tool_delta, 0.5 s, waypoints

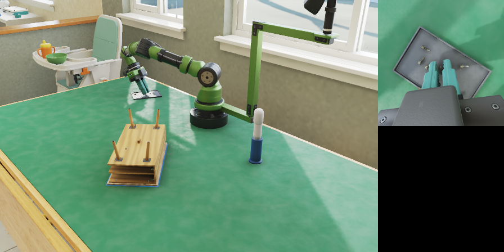R -226 694 1906, 42 87 -26, -51 -1 -86, 11. Camera 717, 0 42 91, 100 0 0

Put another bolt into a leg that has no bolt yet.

R500500503
